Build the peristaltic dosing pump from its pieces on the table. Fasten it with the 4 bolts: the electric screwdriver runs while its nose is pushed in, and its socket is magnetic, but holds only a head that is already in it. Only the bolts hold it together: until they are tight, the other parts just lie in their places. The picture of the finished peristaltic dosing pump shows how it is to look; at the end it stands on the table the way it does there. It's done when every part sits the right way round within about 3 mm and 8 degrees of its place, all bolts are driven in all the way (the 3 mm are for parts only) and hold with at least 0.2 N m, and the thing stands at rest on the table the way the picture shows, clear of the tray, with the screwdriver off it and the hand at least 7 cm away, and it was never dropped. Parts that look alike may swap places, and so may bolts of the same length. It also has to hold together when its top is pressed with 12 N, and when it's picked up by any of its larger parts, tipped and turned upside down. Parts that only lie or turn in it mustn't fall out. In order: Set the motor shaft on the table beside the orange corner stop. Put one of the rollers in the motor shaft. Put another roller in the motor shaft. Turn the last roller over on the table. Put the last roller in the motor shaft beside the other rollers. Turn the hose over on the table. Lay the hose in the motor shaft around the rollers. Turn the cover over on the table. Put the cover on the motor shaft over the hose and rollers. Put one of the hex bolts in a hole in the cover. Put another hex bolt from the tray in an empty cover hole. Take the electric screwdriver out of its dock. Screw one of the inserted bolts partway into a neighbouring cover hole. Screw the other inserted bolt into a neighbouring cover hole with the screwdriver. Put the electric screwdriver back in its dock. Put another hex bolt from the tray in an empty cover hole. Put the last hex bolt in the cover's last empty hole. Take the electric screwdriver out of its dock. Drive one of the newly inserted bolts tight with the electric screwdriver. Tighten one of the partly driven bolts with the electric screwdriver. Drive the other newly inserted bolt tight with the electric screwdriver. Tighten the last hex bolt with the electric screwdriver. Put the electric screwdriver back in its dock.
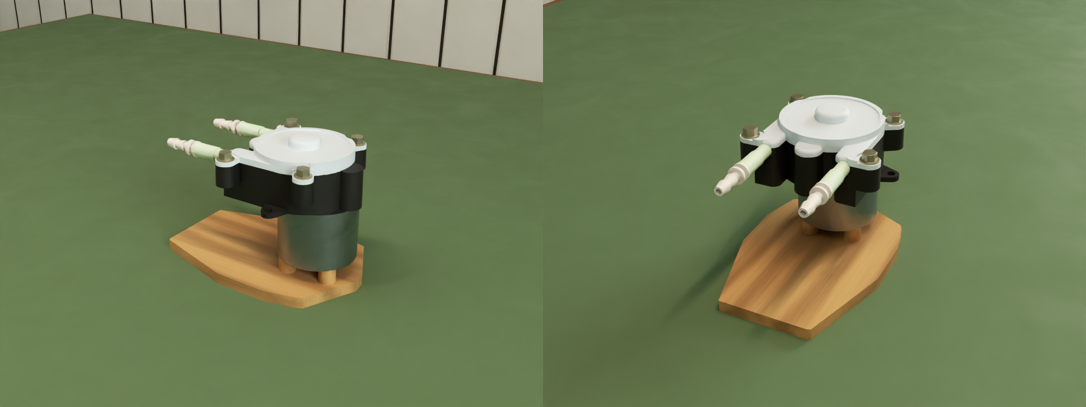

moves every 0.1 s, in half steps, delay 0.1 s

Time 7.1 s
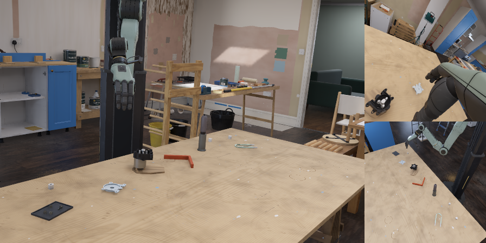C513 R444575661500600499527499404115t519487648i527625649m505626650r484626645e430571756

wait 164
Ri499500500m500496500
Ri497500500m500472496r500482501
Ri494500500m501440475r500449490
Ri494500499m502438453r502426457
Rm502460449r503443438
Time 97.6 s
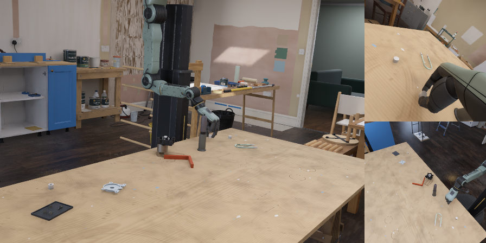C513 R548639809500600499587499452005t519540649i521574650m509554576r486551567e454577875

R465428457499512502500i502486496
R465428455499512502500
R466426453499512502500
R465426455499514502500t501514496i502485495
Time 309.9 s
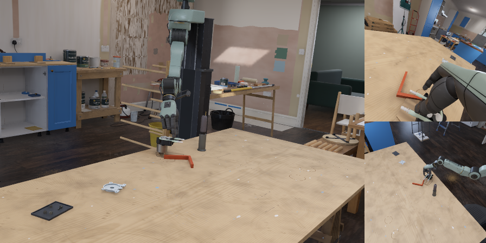C513 R497620727521598494480499402024t520524652i521583653m508552582r487548573e490578846

R490494509502498511500t499491498i498510498r500500506
R490496509505498510500t500511498i500489498m500501505
R491496507503500510500t500510499i500490499r500500502
R491496507502500511500t500511498i500493499m500501500
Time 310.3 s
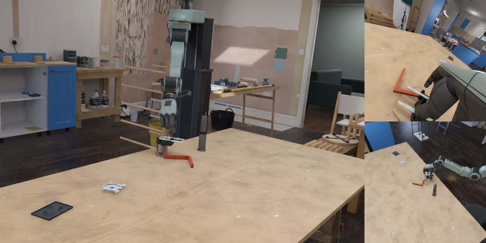C513 R495620729513599496481499402033t520520650i519592650m508552588r487548579e491578846

R491498507502500511500t499499500i499502500m499500500
R491498507502500511500t499500500i499500500
R493498508503498510500i500499500
R495498507502498507500t500502500i500497500
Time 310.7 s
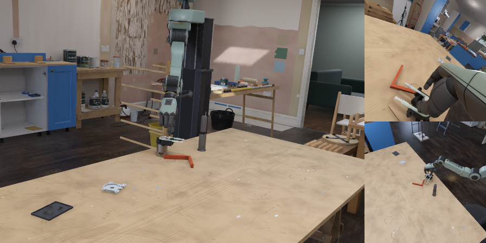C513 R492619731504600498481499402022t519528649i520585650m508553589r487548580e492579847

R496498505502500507500t501504499i501497499
Rt501511498i501489498m501500498r500500498
R500500500t502519495i503482495m501500496r500500496
Rt502520494i503480494
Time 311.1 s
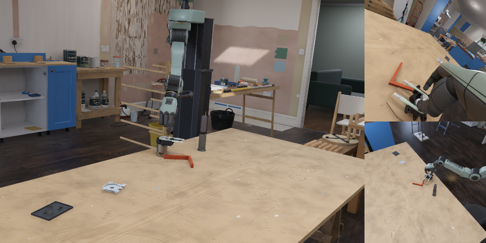C513 R491619732500600499481499402015t520533648i521581649m508552589r487548579e493579847

Rt499492502i499507502m500500502r500500502
Rm499500503
hold
Rm500500501
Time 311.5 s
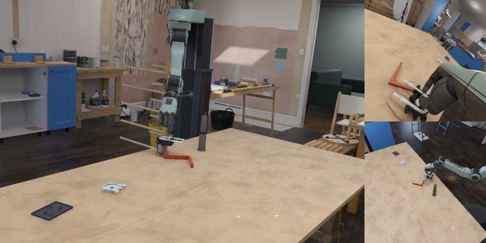C513 R491619732500600499481499402008t520537648i521576649m508552588r487548579e493579847

Rm500500501
hold
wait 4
R500502500
R501510498
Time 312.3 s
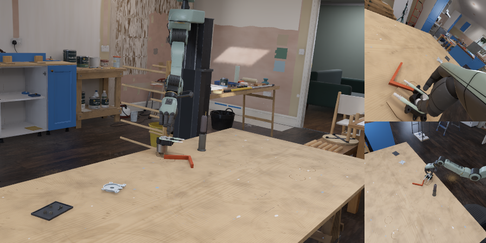C513 R491619732500600499481499402017t519531649i520581650m508552590r487548580e493579847

R501516498500498500500
R501516498
R500514500
R499508502
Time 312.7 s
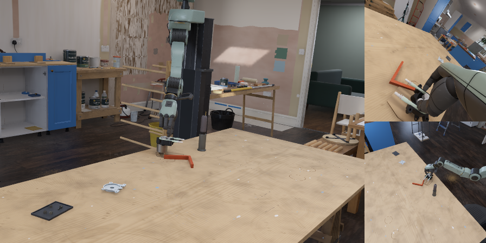C513 R491622732500600499482499402017t519531649i520581650m508552590r487548580e493579847

hold
hold
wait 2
R500504500
R500506500
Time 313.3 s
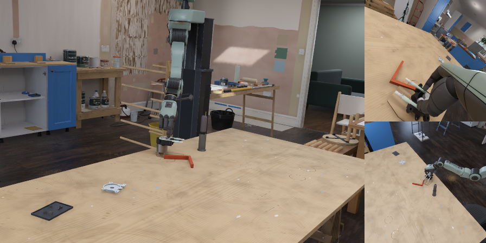C513 R491623732500600499482499402017t519531649i520581650m508552590r487548580e493579847

R500506500
R501504498
R502504501
hold
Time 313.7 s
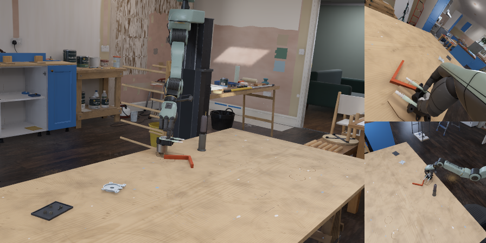C513 R491624732500600499482499402017t519531649i520581650m508552590r487548580e493579847

R500504500
R498506499
R498508499
R500508500
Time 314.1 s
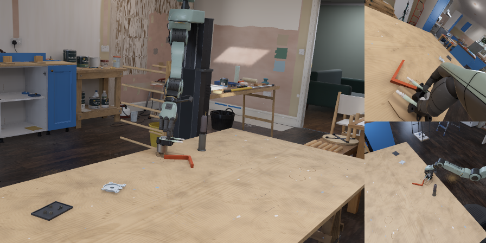C513 R491625732500600499482499402017t519531649i521580650m508552590r487548580e493579847

R500500500t500501500
hold
R500500500i499501500
hold
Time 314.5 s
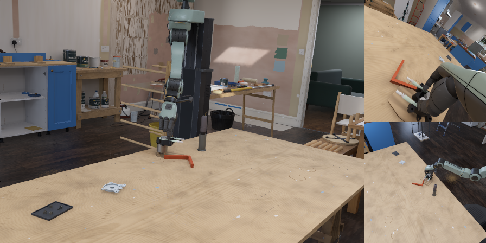C513 R491625731500600499482499402017t519531649i520581650m508552590r487548580e493579847

hold
hold
hold
R500502500
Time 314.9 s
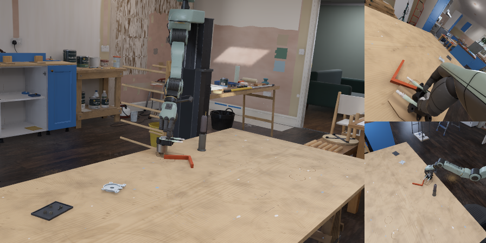C513 R492625732500600499482499402017t519531649i520581650m508553590r487548580e493579847

R500506500
hold
R500508500
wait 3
Rt501500499
hold
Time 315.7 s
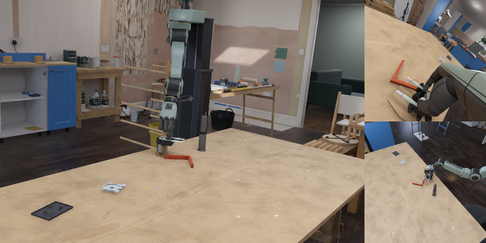C513 R492625732500600499482499402017t519531649i520581650m508553590r487548580e493579847

hold
R499506502t501499500
Rt501505499i501496499m500500499r500500499
Rt501506499i501494499m500500497r500500497
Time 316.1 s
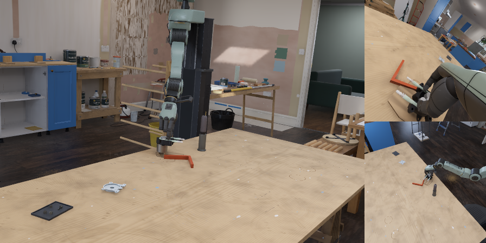C513 R492625732500600499482499402018t519530648i520581650m508553590r487548580e493580847

Rm500499496
Rm500500496r500500497
Rm500500497r500501498
Rr500501498
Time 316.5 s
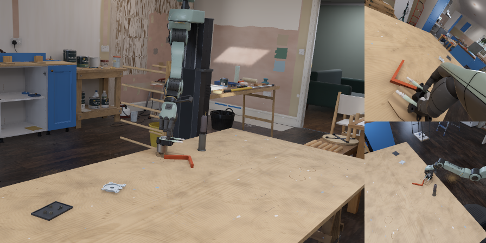C513 R491625732500600499482499402017t520531648i520581650m508552586r487548577e493580847

hold
Rm500500499r500500499
hold
Rm500500499r500500499
hold
Rm500500499
hold
hold
hold
hold
Rr500500499
hold
hold
hold
hold
hold
hold
hold
Rm500500499
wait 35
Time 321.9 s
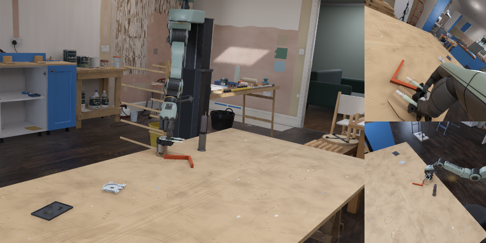C513 R491625732500600499482499402017t520531648i520581650m508553582r487549573e493580847

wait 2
R500504500
R500486500
R502468501
R500464500t500499500i500501500m500500502r500500501
R500472500t499496501i499504501m500500503r500499504
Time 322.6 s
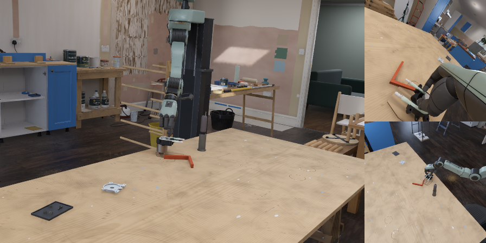C513 R492621732500600499482499402010t520536647i521576649m508552582r487549573e493579847

R500480500t499491501i498510501r500499507
R501482498t499495501i499505501m500500503
R500484500t499494501i499506500m500500503
R500484500t500499501i500501500
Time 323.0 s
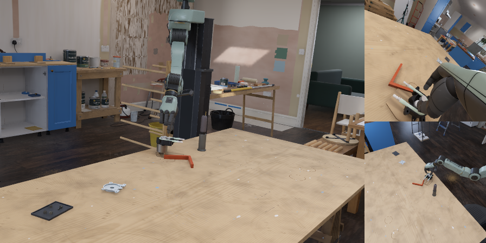C513 R492616731500600499482499402021t519529648i520584650m508552585r487548579e493578846

R500484500t500496500i500504500m500500503
R500486500t501500500i500501500m500500503
R499490502t500496500i499504500
R499492502t500494500i499506500
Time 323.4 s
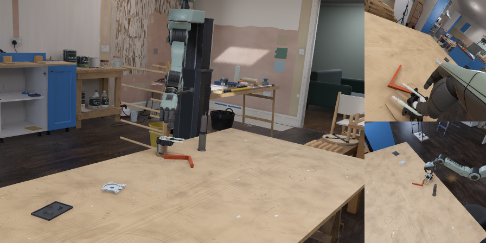C513 R492613732500600499482499402025t519526649i520587650m508552589r487548580e493578845

Rt500490500i500509500
R500498500t500489500i500510500
Rt500488500i500511500
hold
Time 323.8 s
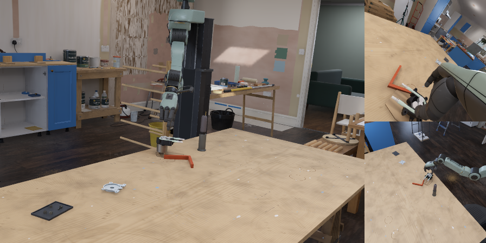C513 R492612732500600499482499402041t519515649i519597650m508552590r487548580e493577845

hold
B503500500
B508500500
B514500500
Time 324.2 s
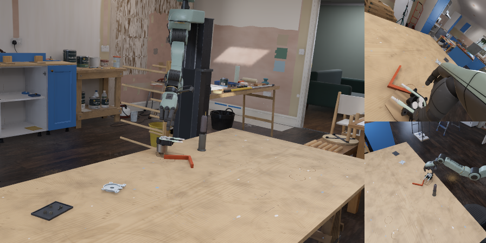C513 R491612731500600499482499402050t519509649i519603650m508552590r487548580e492577845

B520500499
B526500499
R496502499 B531500499
B536500499
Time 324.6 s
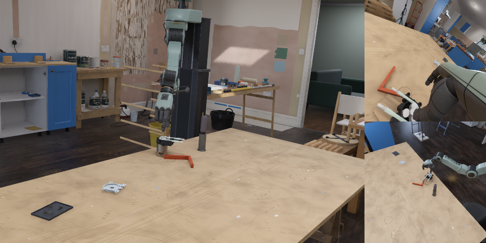C513 R485612723500600499482499402050t519509649i519603650m508552590r487548580e487577838

B541500499
B545500499
B549500499
B553500499
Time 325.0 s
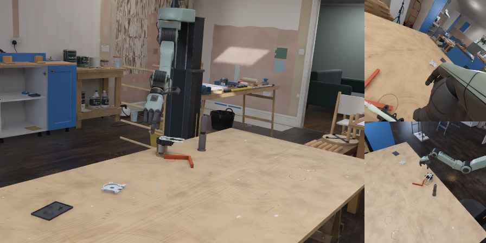C513 R472612709500600499482499402050t519509649i519603650m508552590r487548580e476577824

B556500499
R498500499 B558500499
B561500499
R498500499 B563500499
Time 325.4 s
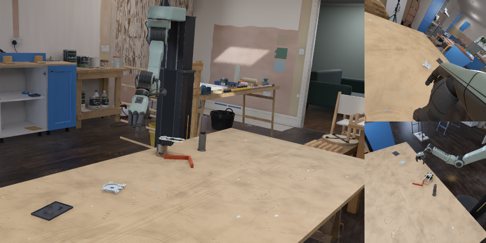C513 R456612689500600499482499402050t519509649i519603650m508552590r487548580e460577805

B564500499
B565500498
B565500498
B564500499
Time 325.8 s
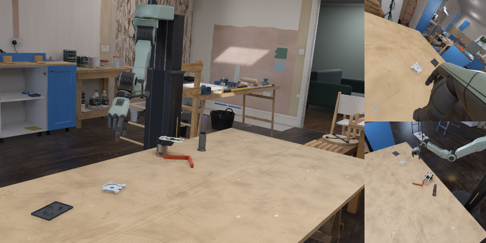C513 R437612667500600499481499402050t519509649i519603650m508552590r487548580e442577783

B563500499
B562500499
B560500499
B557500499
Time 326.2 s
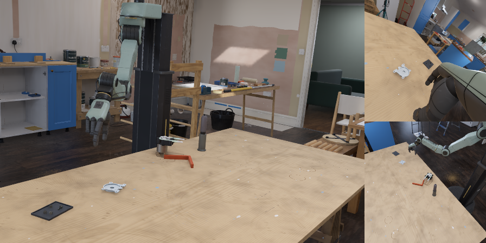C513 R419612645500600499481499402050t519509649i519603650m508552590r487548580e424577761

B554500498
R499498502 B551500498
B547500499
R502500501 B543500499
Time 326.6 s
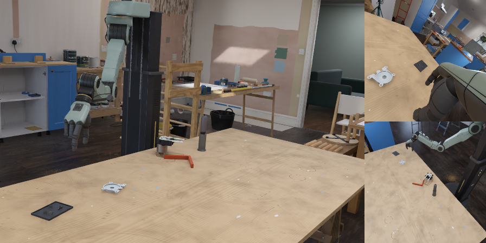C513 R403612627500600499480499402050t519509649i519603650m508552590r487548580e409577743

B538500499
B533500499
R504496501 B528500500
B523500500
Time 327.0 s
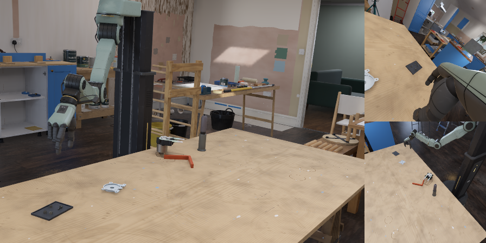C513 R393612614500600499480499402050t519509649i519603650m508552590r487548580e398577729

B517500500
R501500503 B511500500
B505500500
hold
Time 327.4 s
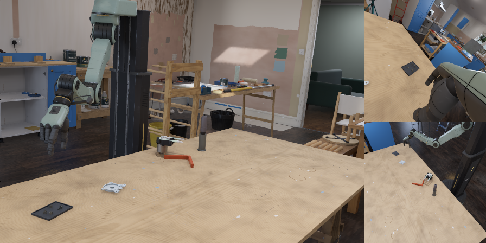C513 R389613609500600499480499402050t519509649i519603650m508552590r487548580e393577723

hold
hold
hold
hold
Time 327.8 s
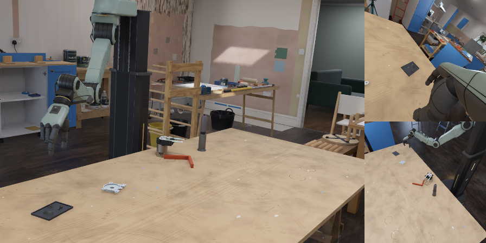C513 R389612610500600499480499402050t519509649i519603650m508552590r487548580e392577723

hold
hold
hold
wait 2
R502500501
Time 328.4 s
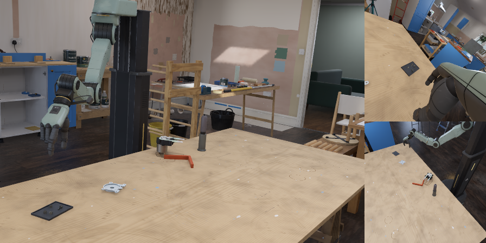C513 R389612609500600499480499402050t519509649i519603650m508552590r487548580e392577723

R515508501498500493500
R532516501497502484500
R551526502494502476500
R564534505491502471500
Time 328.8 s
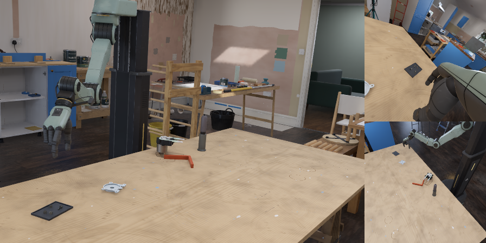C513 R394615610508600497479499402050t519509649i519603650m508552590r487548580e393578724

R571540505493502467500
R573542504492502463500
R578544503491504462500
R580546504491504462500
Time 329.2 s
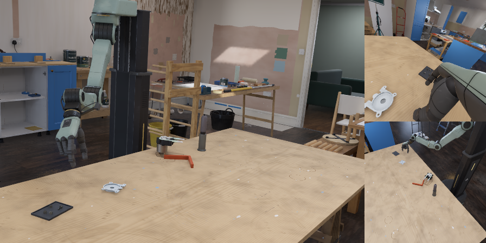C513 R411624610532594492478499403050t519509649i519603650m508552590r487548580e394583729

R581544506491502462500
R576540509492502465500
R567538508493504467500
R560534505492504469500
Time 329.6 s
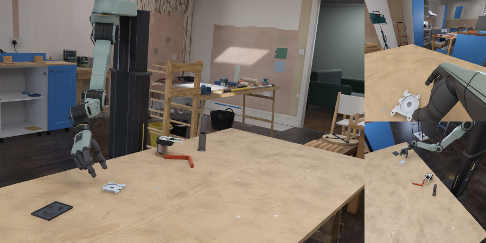C513 R429633612556582486476500403050t519509649i519603650m508552590r487548580e397588734

R546528502495502475500
R532518501495502483500
R517508500496500492500
R506502502499500497500
